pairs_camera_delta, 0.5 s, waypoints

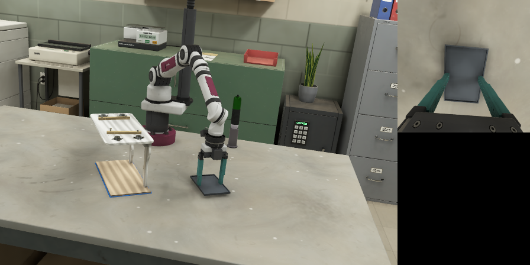R 40 171 1528, -10 94 32, 94 -2 35, 71. Camera 669, 9 -94 -32

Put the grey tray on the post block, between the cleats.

position x=-5 y=-30 z=-8 rotation rx=+0.0 ry=+0.4 rz=+0.2 grip=+9
